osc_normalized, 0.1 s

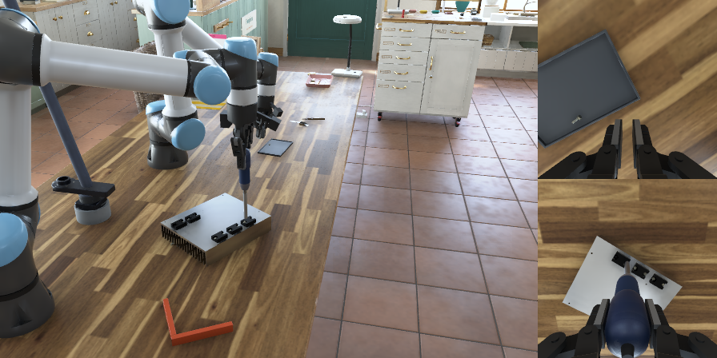R 482 -20 256, 0 -1 -100, 0 -100 1, 34. L 378 594 79, -8 -12 -99, -57 -81 14, 10. Camera 802 -1122 781, -20 87 -46, 97 22 0

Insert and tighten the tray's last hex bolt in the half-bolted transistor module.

[0.000, 0.000, 0.000, 0.000, 0.000, 0.000, 0.43, -0.025, 0.101, -0.015, 0.044, -0.025, 0.073, 0.77]
